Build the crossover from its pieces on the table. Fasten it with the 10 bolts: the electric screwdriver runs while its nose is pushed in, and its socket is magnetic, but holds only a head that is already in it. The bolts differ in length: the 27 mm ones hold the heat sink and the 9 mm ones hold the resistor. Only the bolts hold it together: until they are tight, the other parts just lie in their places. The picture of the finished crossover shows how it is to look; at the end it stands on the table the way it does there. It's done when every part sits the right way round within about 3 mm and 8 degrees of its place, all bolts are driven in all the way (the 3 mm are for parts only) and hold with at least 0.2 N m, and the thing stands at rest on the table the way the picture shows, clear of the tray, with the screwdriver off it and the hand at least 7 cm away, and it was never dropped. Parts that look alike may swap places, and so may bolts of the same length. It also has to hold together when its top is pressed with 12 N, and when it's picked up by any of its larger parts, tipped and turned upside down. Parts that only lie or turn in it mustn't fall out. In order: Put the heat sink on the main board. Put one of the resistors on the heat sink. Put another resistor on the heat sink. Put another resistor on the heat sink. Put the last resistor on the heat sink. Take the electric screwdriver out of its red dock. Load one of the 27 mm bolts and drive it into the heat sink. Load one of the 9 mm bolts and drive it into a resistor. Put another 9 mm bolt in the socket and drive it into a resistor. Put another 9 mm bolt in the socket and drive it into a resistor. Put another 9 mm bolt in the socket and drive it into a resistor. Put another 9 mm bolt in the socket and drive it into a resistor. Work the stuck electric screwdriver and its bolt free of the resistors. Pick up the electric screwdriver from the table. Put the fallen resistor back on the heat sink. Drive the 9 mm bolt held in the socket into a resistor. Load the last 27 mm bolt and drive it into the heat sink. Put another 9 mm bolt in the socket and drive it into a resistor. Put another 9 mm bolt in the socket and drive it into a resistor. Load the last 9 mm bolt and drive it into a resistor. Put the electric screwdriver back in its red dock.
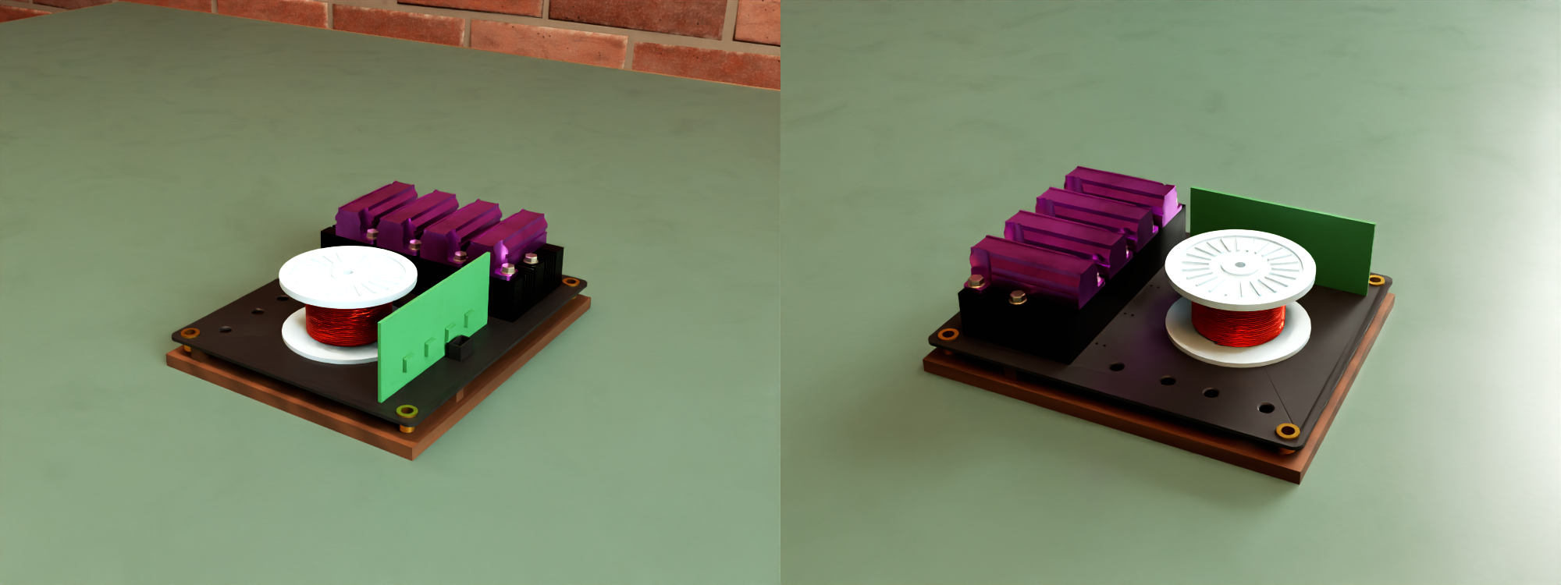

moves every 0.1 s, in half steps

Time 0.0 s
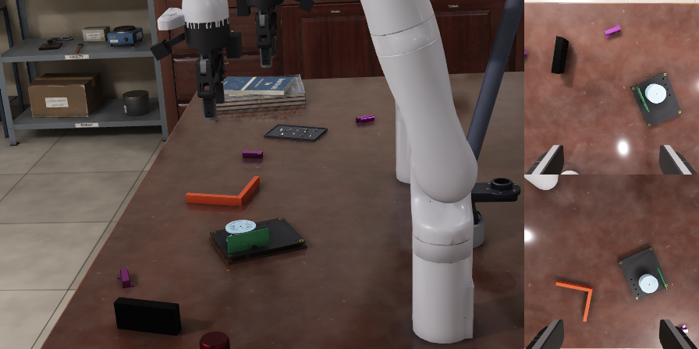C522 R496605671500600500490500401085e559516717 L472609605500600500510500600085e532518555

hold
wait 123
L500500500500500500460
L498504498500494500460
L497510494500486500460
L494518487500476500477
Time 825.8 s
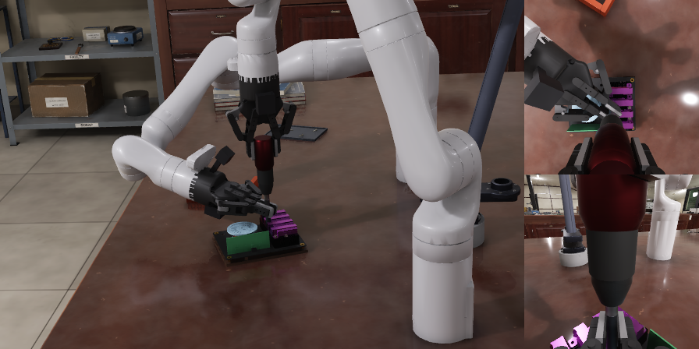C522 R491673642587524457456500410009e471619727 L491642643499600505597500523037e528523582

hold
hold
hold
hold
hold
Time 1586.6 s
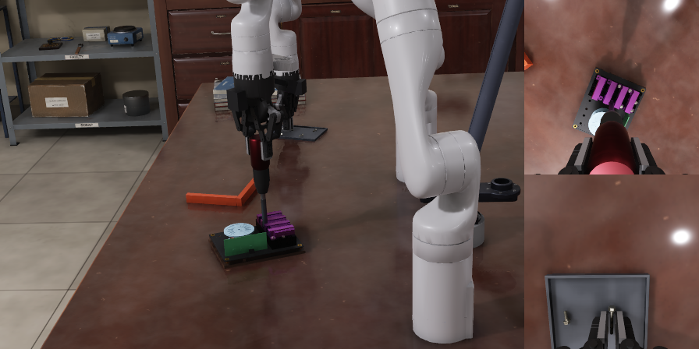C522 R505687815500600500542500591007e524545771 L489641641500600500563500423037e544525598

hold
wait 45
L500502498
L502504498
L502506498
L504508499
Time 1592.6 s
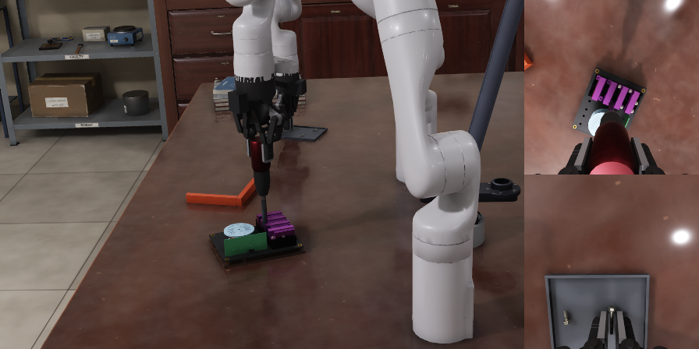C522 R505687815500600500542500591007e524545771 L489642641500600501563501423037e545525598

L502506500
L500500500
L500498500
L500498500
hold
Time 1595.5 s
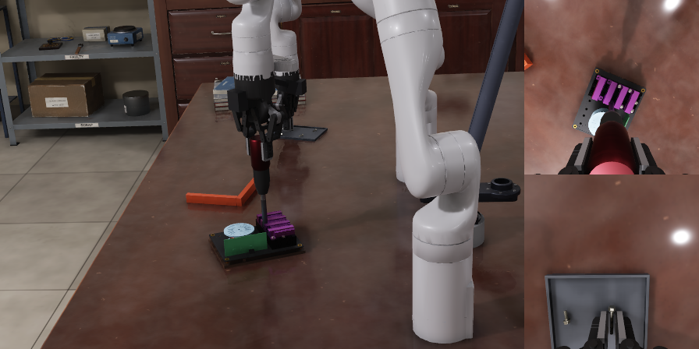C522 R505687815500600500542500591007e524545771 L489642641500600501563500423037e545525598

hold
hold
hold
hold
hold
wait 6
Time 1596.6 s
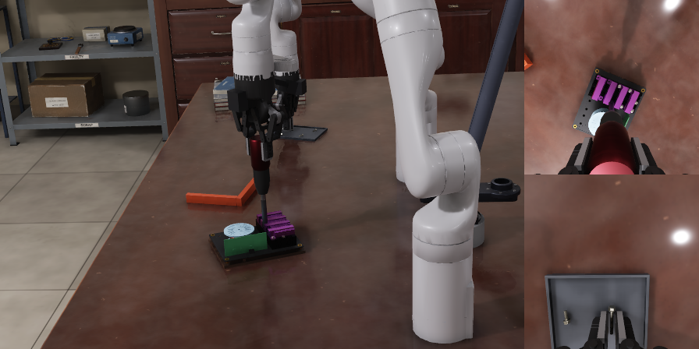C522 R505687815500600500542500591007e524545771 L489642641500600501563500423037e545525598

hold
hold
hold
hold
hold
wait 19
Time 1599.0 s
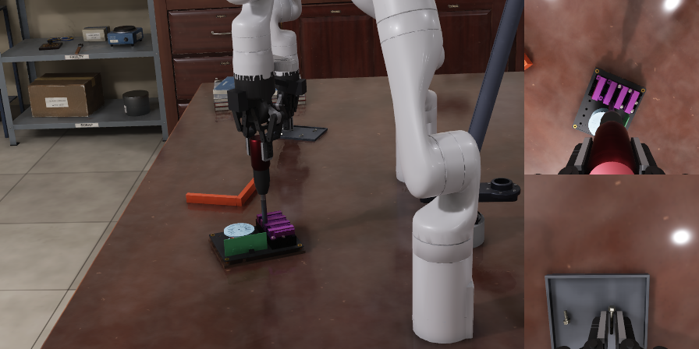C522 R505687815500600500542500591007e524545771 L489642641500600501563500423037e545525598

hold
L500502500
L500508500
L500514500
L500516498
L500514498
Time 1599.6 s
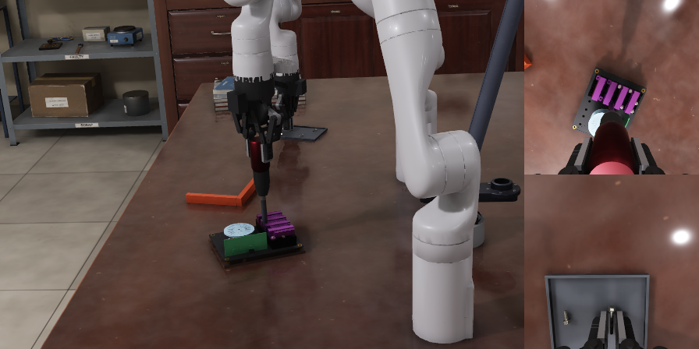C522 R505687815500600500542500591007e524545771 L489643641500600500563500423037e544526599

hold
hold
hold
hold
L502512500
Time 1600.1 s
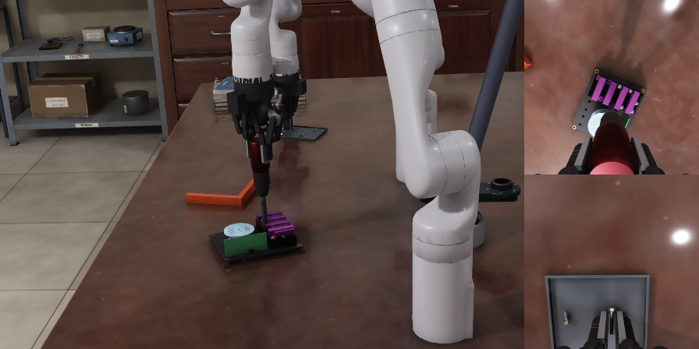C522 R505687815500600500542500591007e524545771 L489643641501600501563500423037e544526599

L502516500
L502518500
hold
L502520498
hold
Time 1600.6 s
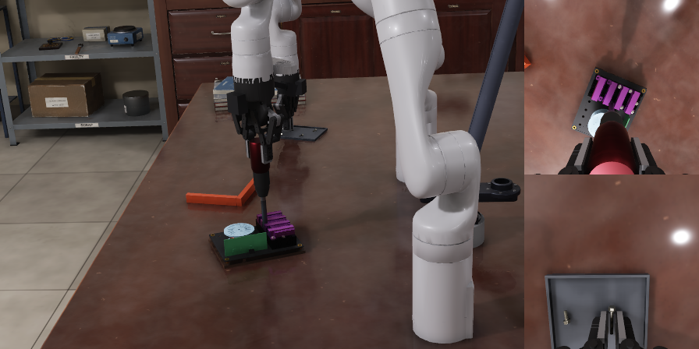C522 R505687815500600500542500591007e524545771 L489643641501600500563500423037e544526599

hold
hold
hold
hold
hold
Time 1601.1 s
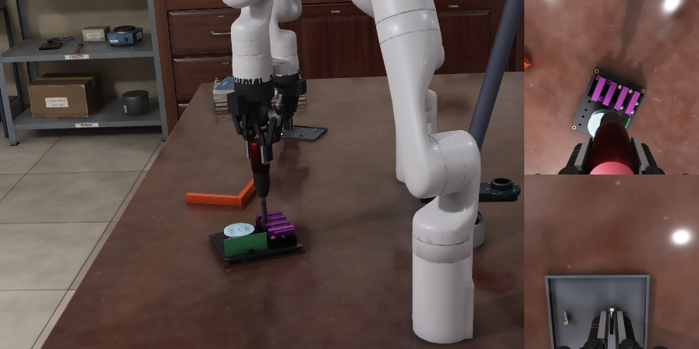C522 R505687815500600500542500591007e524545771 L489643641501600501563500423037e544526599

R500504500500500500495
hold
L502520500
L500520498
hold
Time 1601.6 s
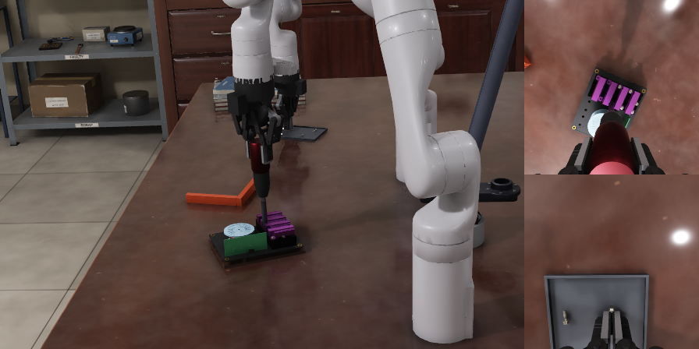C522 R505687815500600500542500591002e524545771 L489643641501600500563500423037e544526599

hold
hold
hold
R500496498
R500486498
R498474500
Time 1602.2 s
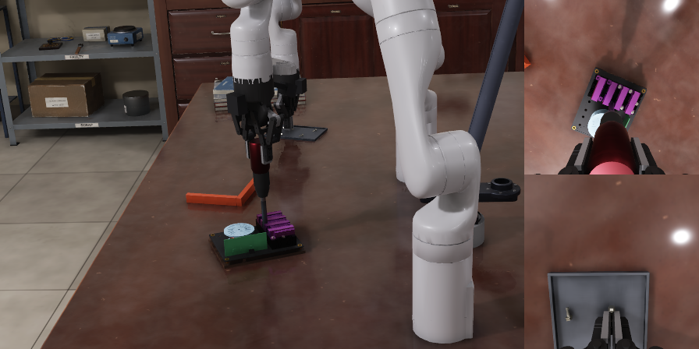C522 R505686815500600500542500591002e524545770 L489643641501600500563500423037e544526599

R498470500
R500478498
R500488500
hold
hold
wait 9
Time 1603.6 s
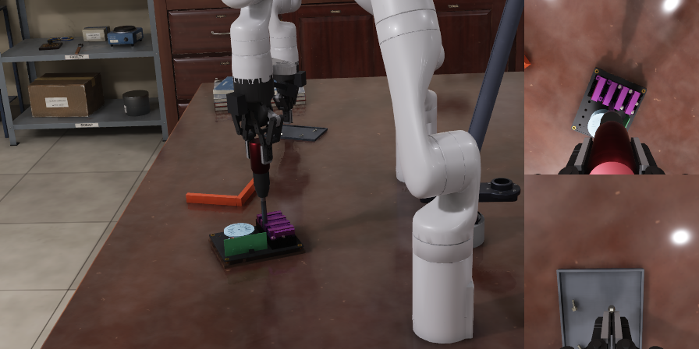C522 R505682815500600500542500591002e525542768 L489643641501600500563500423037e544526599

hold
hold
hold
hold
hold
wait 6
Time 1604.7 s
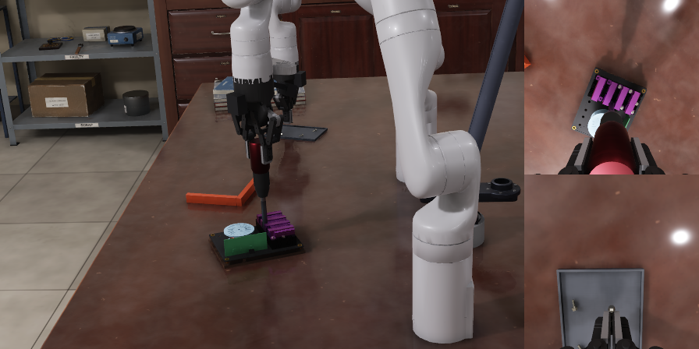C522 R505682815500600500542500591002e525542768 L489643641501600500563500423037e544526599

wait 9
R500500498
R498500486498496498500
R494498471496492499500
R490498449494484499500
R487496429490478498500
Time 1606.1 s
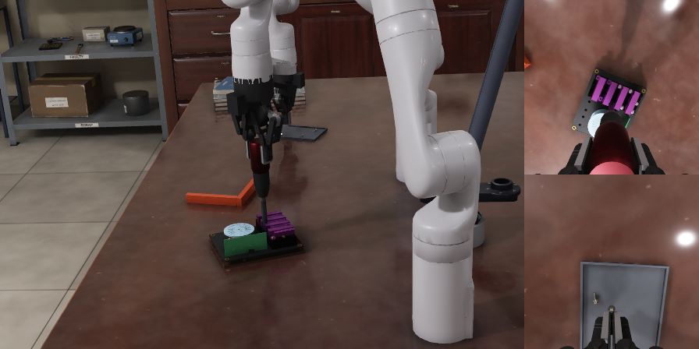C522 R504681807501600496535503594002e525541766 L489643641501600500563500423037e544526599

R482494410488474498500
R481494400486470498500
R480496396484468498500
R478496398482468499500
R478494396482470501500
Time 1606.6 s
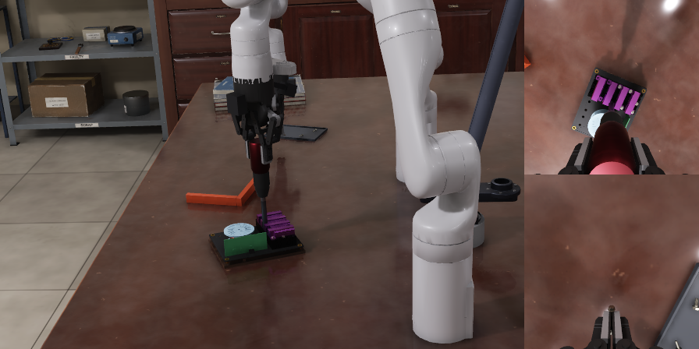C522 R499680781506598483508516598002e525538760 L489643641501600500563500423037e544526599

R482494394482470501500
R481494392482470503500e493494479
R481496392480468503500
R478496394481470505500
R478496398481470505500
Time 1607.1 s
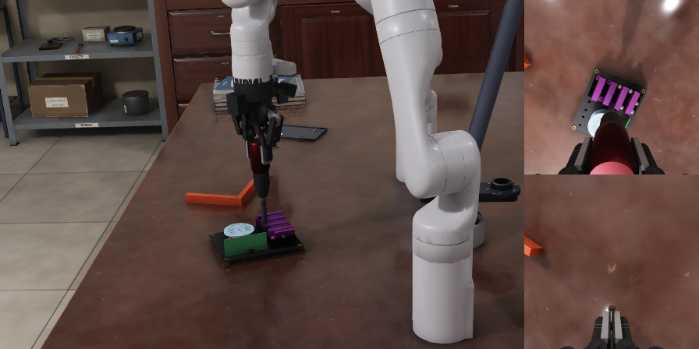C522 R494679756509595471483530594002e523537755 L489643641501600500563500423037e544526599

R478496396481470505500
R478494396481472507500
R480494394481472507500
R482494394481472509500
R482494394479472509500
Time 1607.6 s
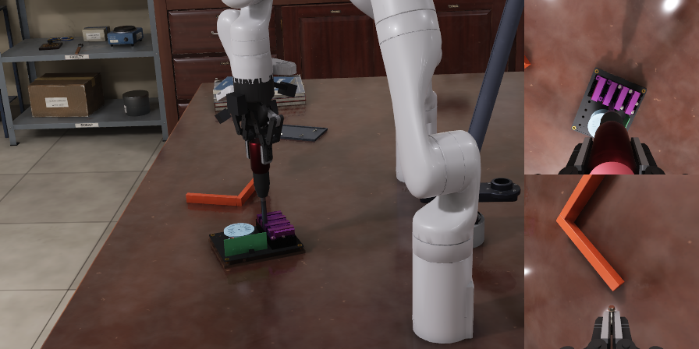C522 R488677726513590458455544578002e519539753 L489643641501600500563500423037e544526599

R480494396479472511500
R480494396479472511500
R482494397479474511500
R482494397479474511500e471522496
R482494397478474514500
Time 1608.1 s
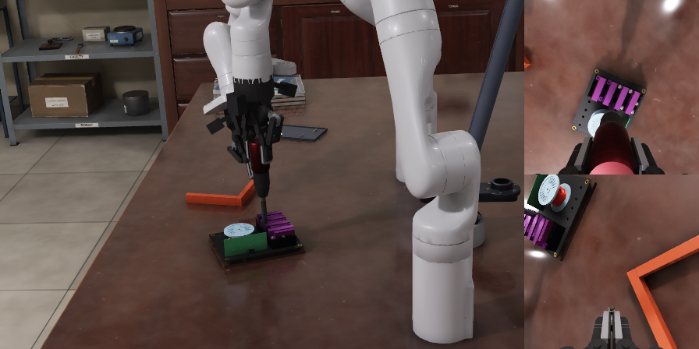C522 R483676698517582446433550555002e513543752 L489643641501600500563500423037e544526599

R480494396478476514500
R478496396478476514500
R476496396478476515500
R478496396478478515500
R480496398478480517500
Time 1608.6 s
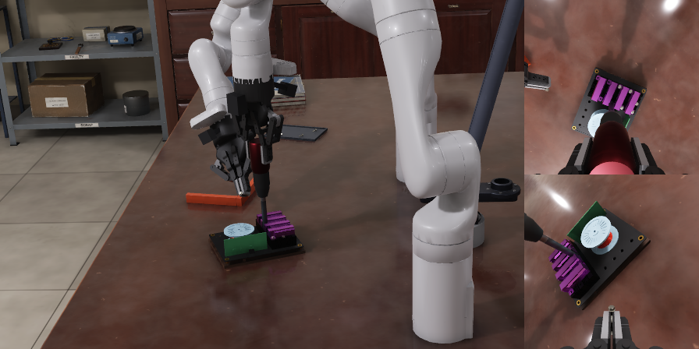C522 R478674671520573435418549529002e502553751 L489643641501600500563500423037e544526599

R483500399480480515500e457542484
R484510411484484513500
R491518425487488510500
R496528450491494507500
R501534469
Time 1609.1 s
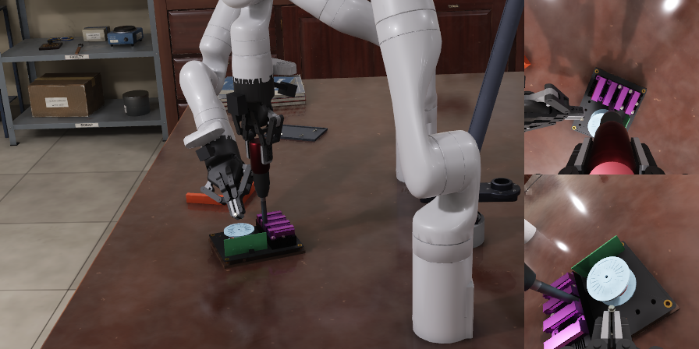C522 R475678652522567429411543513002e492564747 L489643641501600500563500423037e544526599

R504534483
R504526489
R503516495
R500508500
R500506502
hold
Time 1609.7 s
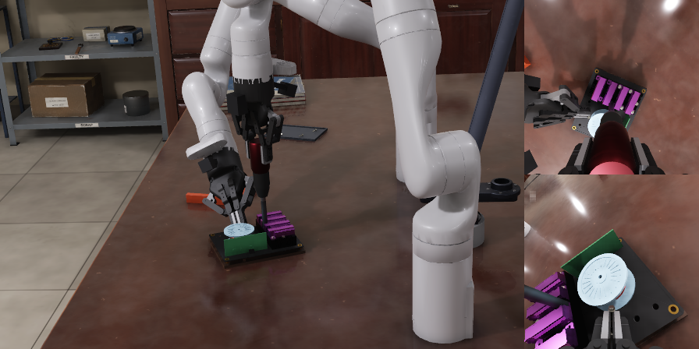C522 R476683650521567429411543514002e489569747 L489643641501600500563500423037e544526599

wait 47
L502514498
L502506498
L502498500
L500492500
L500488500
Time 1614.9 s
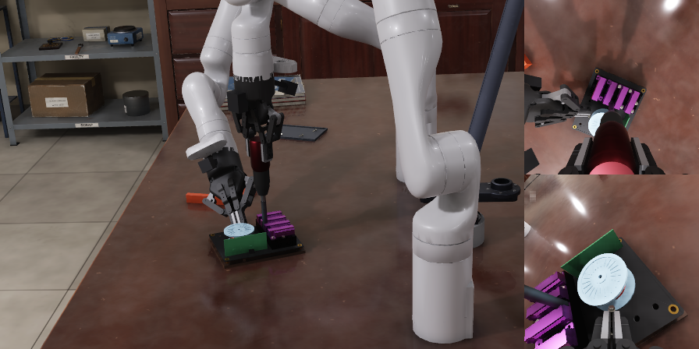C522 R476683650521567429411543514002e489569747 L489642641500600500563500423037e544526599

L500486498
L500484500
hold
hold
hold
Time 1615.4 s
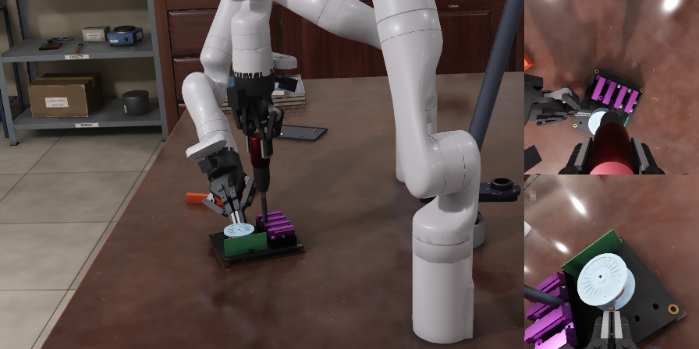C522 R476683650521567429411543514002e489569747 L489640641501600500563500423037e544525598

hold
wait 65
L500492500
L500484500
L500472502
L505464503502500502500
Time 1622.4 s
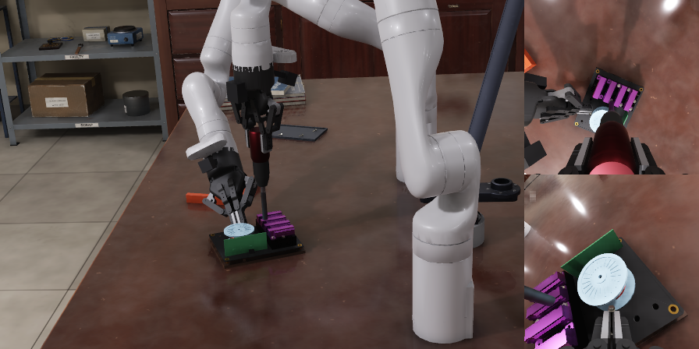C522 R476683650521567429411543514002e489569747 L489637641500600500563500423037e545525597

L514460510507500503500
L525462516509500503500
R500500502 L536470527513500504500
R501494504 L543482532517500504500
R501484508 L548490537519500505500
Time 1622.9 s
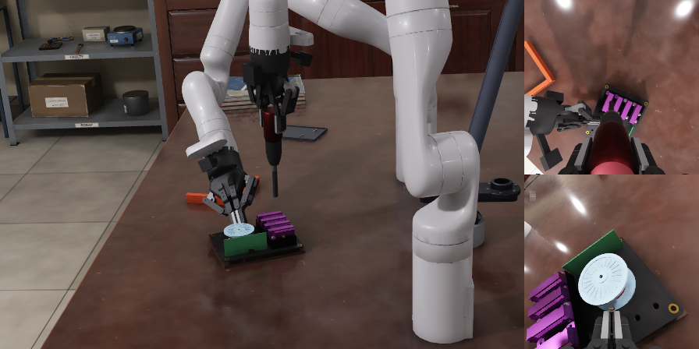C522 R476683650521567429411543514002e489568747 L496630646497599510563509423037e551520588

R500472514498498500500 L548494537519500505500
R505466521496496503500 L548494537519500505500
R516468528492494503500 L544494534519500505500
R534476535485492506500 L539498532517502505500
R547488541479490509500 L531504528513500504500
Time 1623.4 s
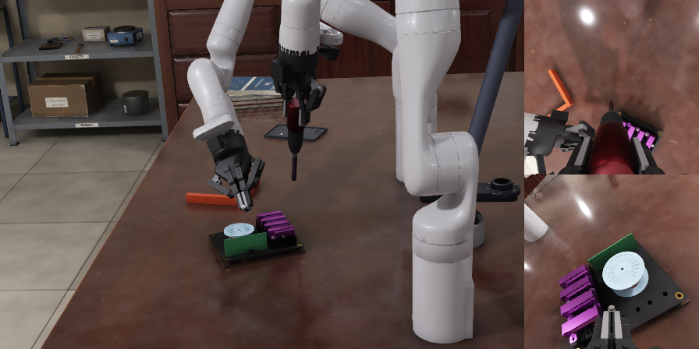C522 R481675657522562425408540506002e494565755 L508629656492596527562526426037e556517578

R560500548475486510500 L519510519508500501500
R566504549473484510500 L508514513504500501500
R568506550473486510500e529562599 L501518506
R570506550474486512500 L499518506
R564506547476488512500 L499512504
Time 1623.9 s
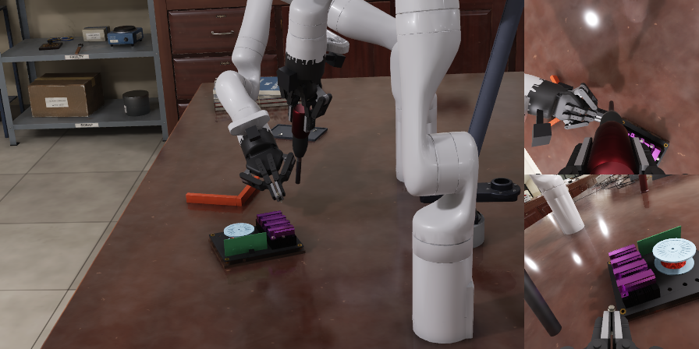C522 R498676670526546415405528486002e502579781 L510634659491595529562528427037e556518580

R555508540477490510500 L498508502
R539508530483492507500
R527504520489494506500 L500500500
R514502510
hold
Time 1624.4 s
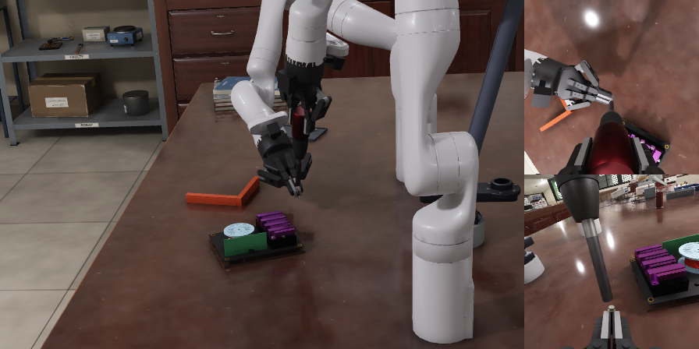C522 R506677676527538412404521479002e510590794 L510635660491595529562528427037e556518581

R500500502
hold
hold
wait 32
R500498498
R501496494
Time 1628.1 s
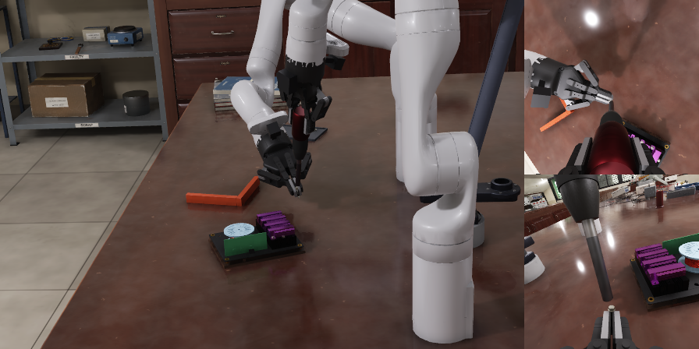C522 R506677676528538412405521479002e509589794 L510635660491595529562528427037e556518581

R501492492
R501490494
R500492498
R500494498
R502494498
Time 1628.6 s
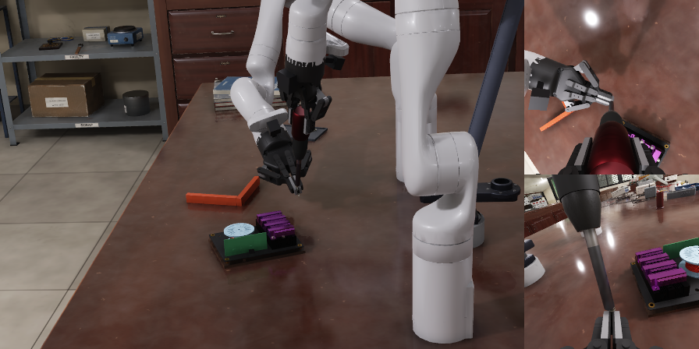C522 R506675675528538412404521479002e509588793 L510634659491595529562528427037e556518581

R504496497
R506496499
R506496499
R504496499497498505500 L498500502500510502500
R502496498494494513500 L498500500499524508500
